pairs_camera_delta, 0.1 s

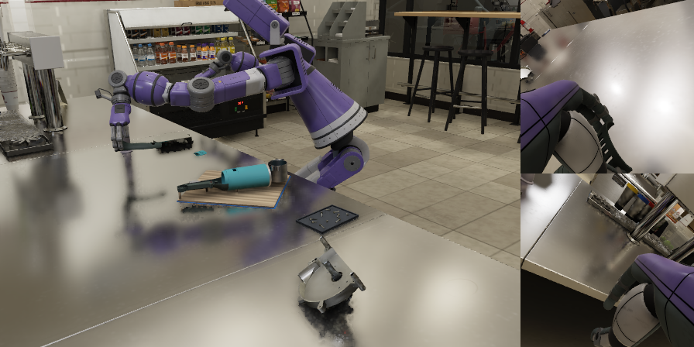R -290 -385 2383, -11 93 35, -94 2 -35, 16, tips 15 25 125, 15 69 125, 6 44 74, -10 40 66. L -482 -100 1654, 3 94 35, -16 -34 93, 57, tips 15 -9 124, 23 -83 125, 6 -78 125, -10 -43 56. Base. Camera 572, -2 -94 -34

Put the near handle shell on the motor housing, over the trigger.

R: position x=+1 y=-1 z=-1 rotation rx=+0.1 ry=+0.0 rz=+0.1 thumb thumb_x=+0 thumb_y=+0 thumb_z=+0 index index_x=+0 index_y=+0 index_z=+0 middle middle_x=+0 middle_y=+0 middle_z=+0 ring ring_x=+0 ring_y=+0 ring_z=-1 | L: position x=+1 y=+0 z=-1 rotation rx=+0.1 ry=-0.1 rz=+0.0 grip=-15 thumb thumb_x=+1 thumb_y=-22 thumb_z=-2 index index_x=-1 index_y=+12 index_z=-1 middle middle_x=+0 middle_y=+11 middle_z=-3 ring ring_x=+0 ring_y=+0 ring_z=+0 | base forward=-8 left=+9 turn_left=+0.0
